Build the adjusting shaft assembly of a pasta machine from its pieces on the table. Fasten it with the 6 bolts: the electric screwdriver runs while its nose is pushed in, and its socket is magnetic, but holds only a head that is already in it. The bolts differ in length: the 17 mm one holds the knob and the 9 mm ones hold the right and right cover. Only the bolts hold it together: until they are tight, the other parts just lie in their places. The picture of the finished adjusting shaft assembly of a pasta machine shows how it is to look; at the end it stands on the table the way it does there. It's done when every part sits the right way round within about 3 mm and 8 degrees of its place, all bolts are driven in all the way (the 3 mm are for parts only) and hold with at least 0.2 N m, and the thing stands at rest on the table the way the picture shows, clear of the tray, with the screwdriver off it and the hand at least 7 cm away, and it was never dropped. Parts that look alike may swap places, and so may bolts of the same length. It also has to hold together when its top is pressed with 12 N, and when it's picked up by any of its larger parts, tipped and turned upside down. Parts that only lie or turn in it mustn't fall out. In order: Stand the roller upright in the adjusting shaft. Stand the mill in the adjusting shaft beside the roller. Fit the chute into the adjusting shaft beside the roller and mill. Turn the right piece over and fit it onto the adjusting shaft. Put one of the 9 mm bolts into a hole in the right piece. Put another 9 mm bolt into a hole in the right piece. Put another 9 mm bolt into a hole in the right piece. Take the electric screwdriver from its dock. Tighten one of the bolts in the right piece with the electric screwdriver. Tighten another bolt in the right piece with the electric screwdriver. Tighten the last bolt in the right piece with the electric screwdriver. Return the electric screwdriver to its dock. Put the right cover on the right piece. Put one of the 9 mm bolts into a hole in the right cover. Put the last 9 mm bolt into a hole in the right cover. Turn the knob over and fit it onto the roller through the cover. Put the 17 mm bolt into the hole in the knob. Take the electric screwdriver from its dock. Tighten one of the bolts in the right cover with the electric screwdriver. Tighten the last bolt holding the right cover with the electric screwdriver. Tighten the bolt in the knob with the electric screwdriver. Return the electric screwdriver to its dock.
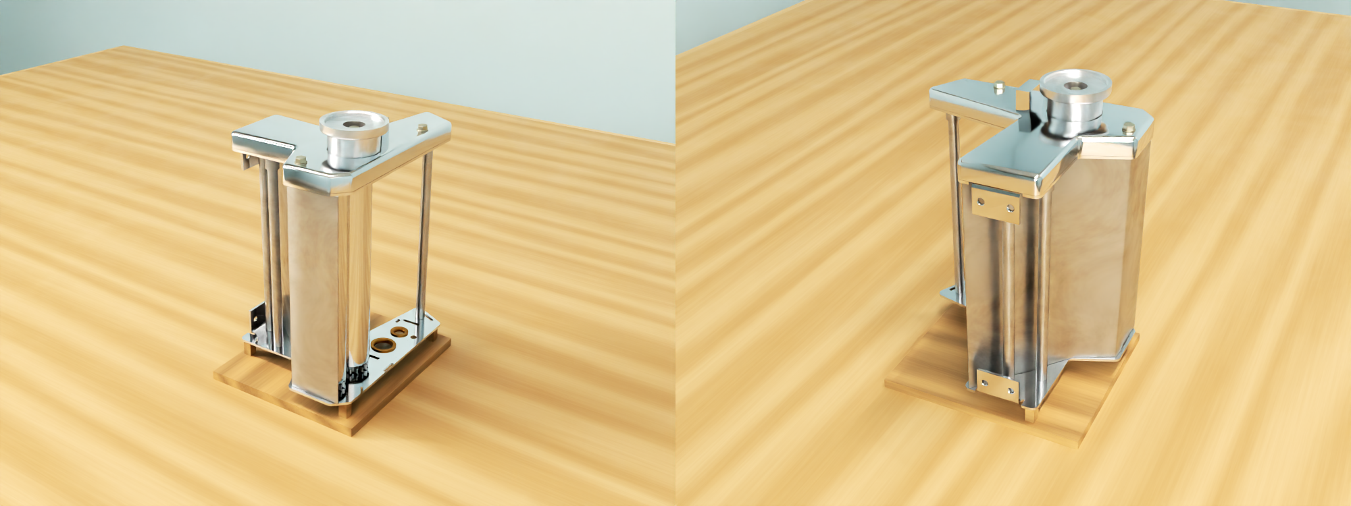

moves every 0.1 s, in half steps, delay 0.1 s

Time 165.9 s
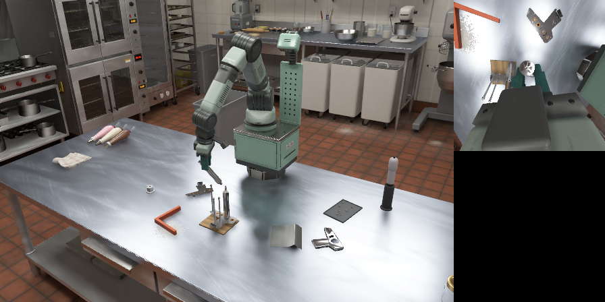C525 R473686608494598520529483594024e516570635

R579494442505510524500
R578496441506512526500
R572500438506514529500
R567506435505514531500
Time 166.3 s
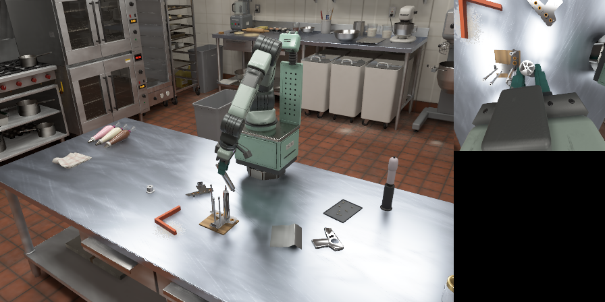C525 R490685595478594525540486590024e535572629

R555516432506514533500
R543522433506514533500
R530528439505512531500
R518534448505512528500
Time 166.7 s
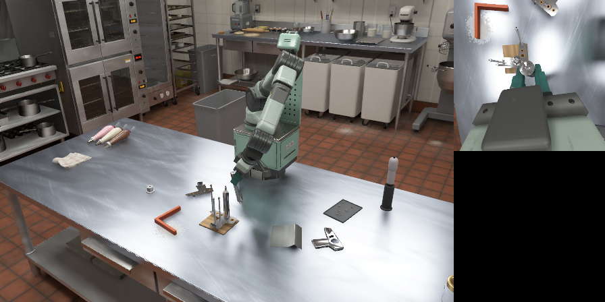C525 R501689581458585533552493585024e555587619

R502538464503510523500
R490540481503506515500
R481536496502502508500
R476528505
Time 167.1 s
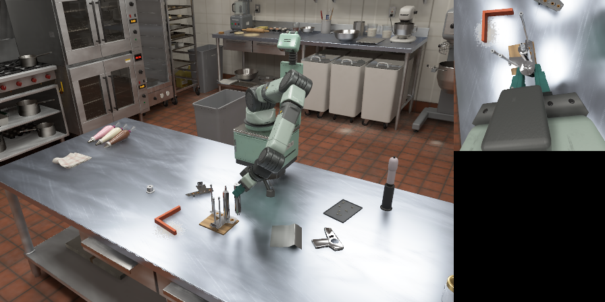C525 R501698574448577538558499581024e561603611

R480520507
R488512505
R495506501
R497500501
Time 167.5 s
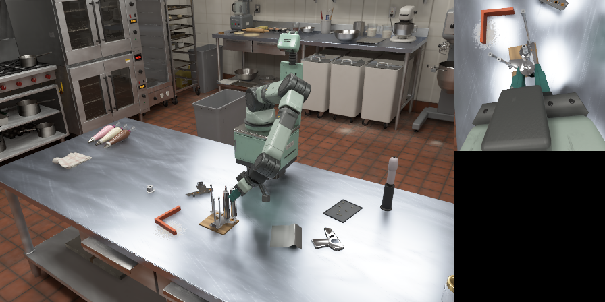C525 R498703575448577538558500581024e560607609

hold
hold
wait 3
R500498500501502503500
hold
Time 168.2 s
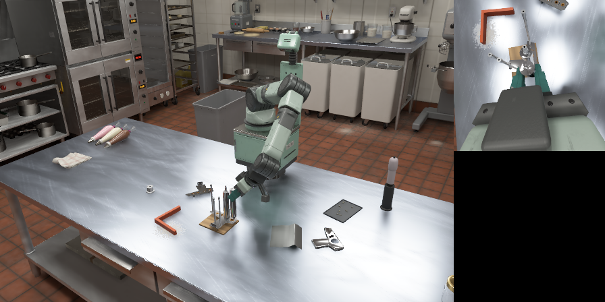C525 R497703575448577538558500581024e559607609

hold
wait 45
R499500502
R496500502498498499500
R496502502
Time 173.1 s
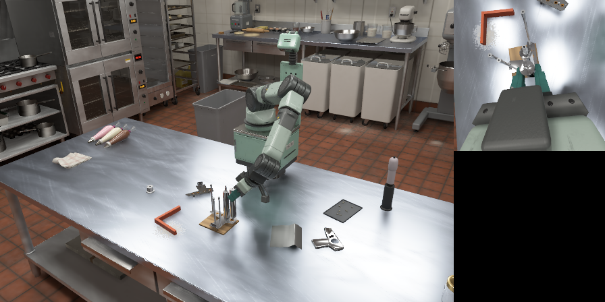C525 R497703575448576538559500581024e560608609

R495502501
R496502502
R496500502
R499500502501500498500
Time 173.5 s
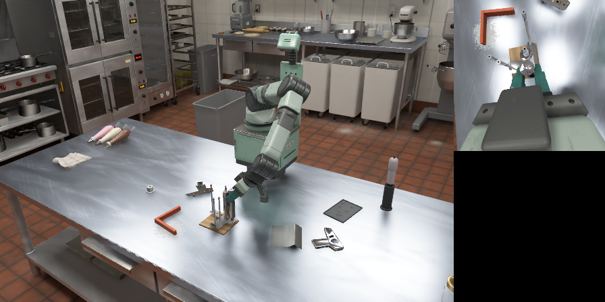C525 R496704576448577537558500582024e559607609

R500498500
hold
hold
hold
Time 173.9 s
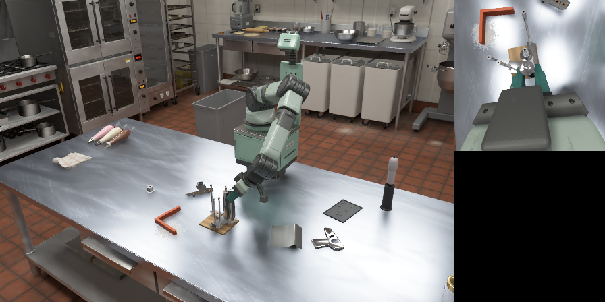C525 R496704576449577537558499582024e558607609

R500500500
R500502500
R500504500
R500506500
R500498500
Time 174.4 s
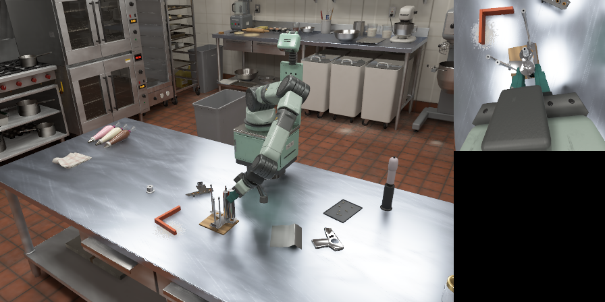C525 R496705576449577537558499581024e558608609

hold
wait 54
R501498498
hold
R503498499
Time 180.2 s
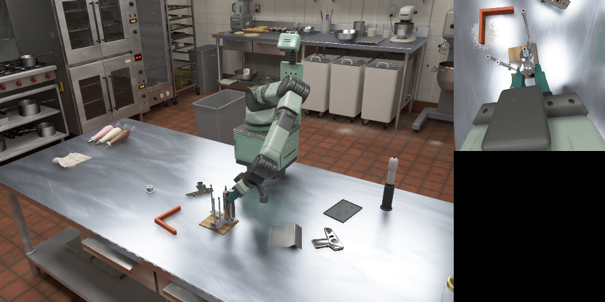C525 R496705576449577537558499581024e558608609

hold
R502500501
R501500503
hold
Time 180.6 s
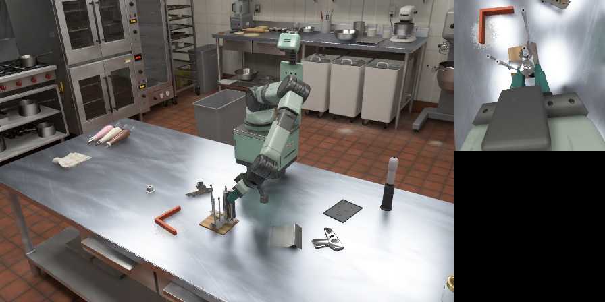C525 R496705576448577537558500582024e559608609

R499498502
hold
R497498501
R498498499
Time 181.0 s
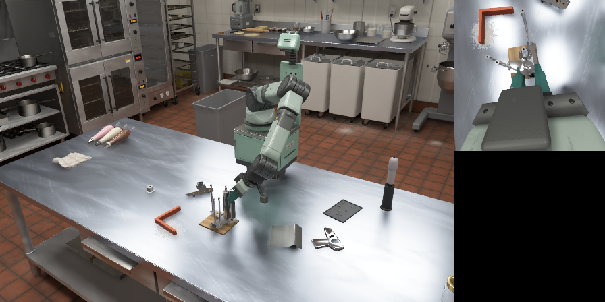C525 R496705576449577537558499582024e559607609

R499498497
hold
hold
R502498501
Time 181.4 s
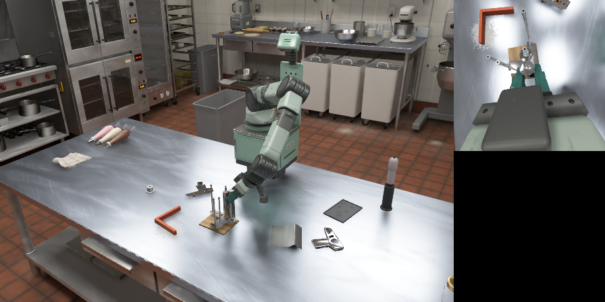C525 R496705576449577537558499581024e558608609

hold
hold
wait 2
Re509508501
hold
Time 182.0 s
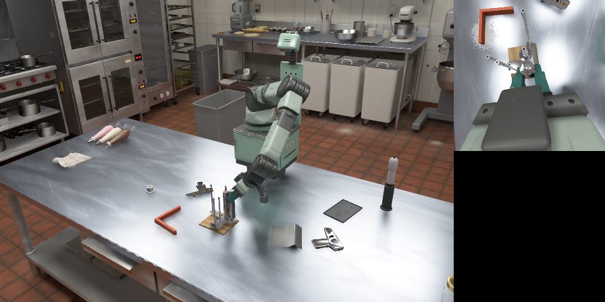C525 R496705576448577537558500582024e559607609

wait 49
R500500500
hold
R499498502
R496498502
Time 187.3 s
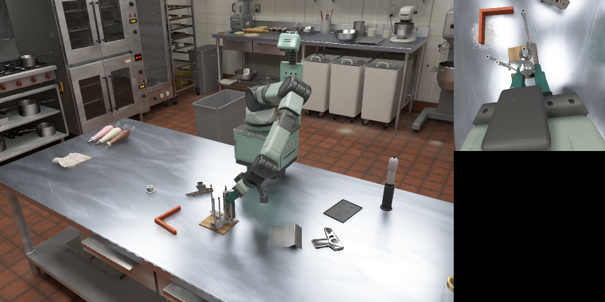C525 R496705576449577537558499582024e560608609

hold
R498498499
R499498497
R498498496
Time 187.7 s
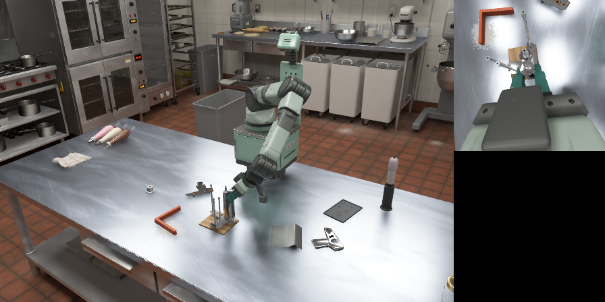C525 R496705576449577537558499582024e560608609

R500498496
hold
R503500499
R504500500
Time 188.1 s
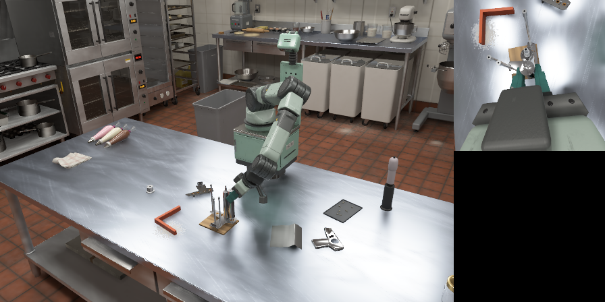C525 R496705576448577538558499581024e559609608

R503498502
R502498501
R500498500
hold
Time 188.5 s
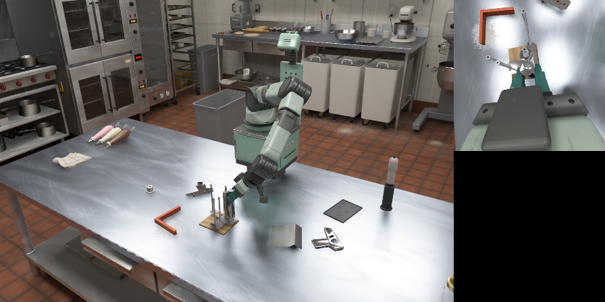C525 R496705576448577537558500582024e560608609

R500498500
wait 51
R499500502
hold
hold
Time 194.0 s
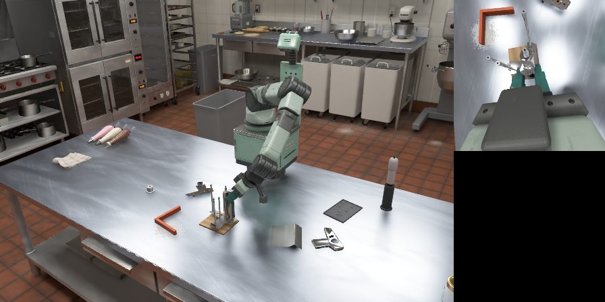C525 R496705576448577537558500582024e560608609

R499498497
hold
R501500498
R504498498
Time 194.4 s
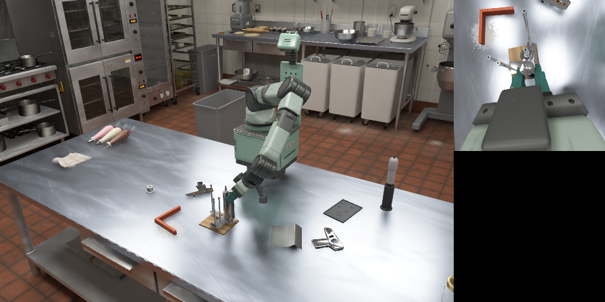C525 R496705576449577537558499581024e559609608

R503498499
R503498499
R502498501
R502498501
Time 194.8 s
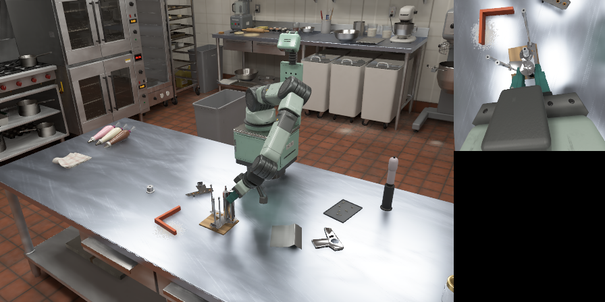C525 R496705576448577537558500581024e560609608

R501498503
R500500500
hold
hold
